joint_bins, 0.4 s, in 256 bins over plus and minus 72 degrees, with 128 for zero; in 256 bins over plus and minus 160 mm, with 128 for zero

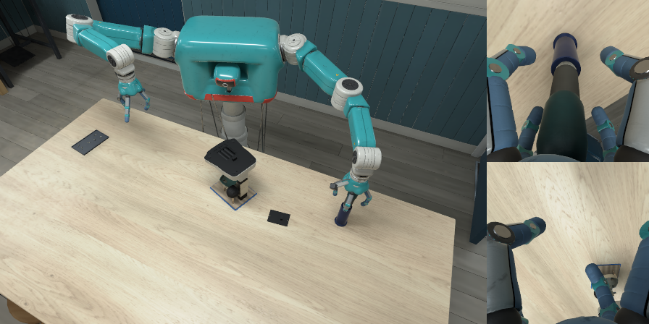R joints 92 94 -75 131 -70 88 147, 329 -332 302, 0 -1 -100, 0 100 -1, 61, tips 0 -37 124, 96 0 109, 0 38 123, -96 0 109. L joints 71 54 -65 39 -92 87 -111, 583 487 151, -2 -1 -100, -34 -94 2, 83, tips 0 49 123, 48 0 123, 0 -48 123, -48 0 123. Torso joints 446. Base. Camera 1287 197 1079, -67 -8 -74, -10 99 -1

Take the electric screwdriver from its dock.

128 128 128 128 128 128 128 124 128 128 128 128 128 128 128 128 128 128 128 128 128 128 128 127 128 127 127 169 128 128 128 128 128 128 128 128 128 128 128 128 128 128 128 128
